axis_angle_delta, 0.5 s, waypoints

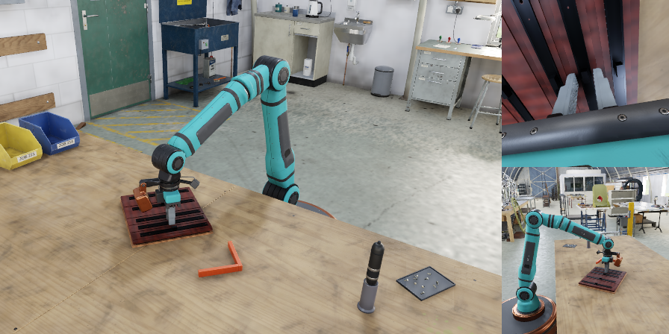R 706 -88 39, -1 -1 -100, 58 81 -1, 24. Base. Camera 1671 808 858, -77 -47 -43, -54 84 5

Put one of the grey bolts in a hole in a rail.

position: -1.0 4.0 2.7; rotation: -0.35 -0.51 0.78 3.3
